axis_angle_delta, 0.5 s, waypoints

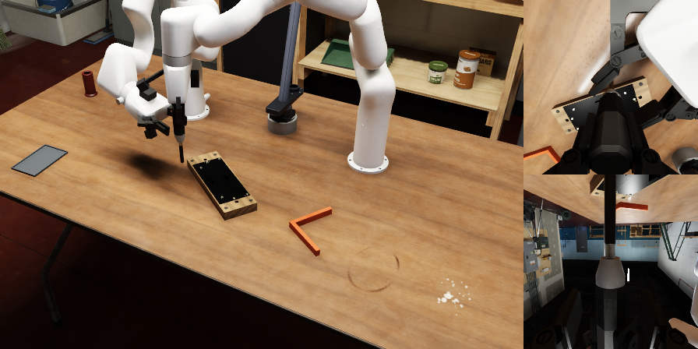R 422 -132 202, 16 96 -21, -99 17 0, 60. L 424 -103 246, 3 -4 -100, -82 -58 0, 30. Camera 1548 773 1049, -71 -39 -58, -48 88 0

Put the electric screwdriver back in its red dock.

right position: 0.4 1.8 -0.4; rotation: -0.20 -0.11 -0.97 0.2
left position: 0.0 0.0 0.1; gripper: 0.0
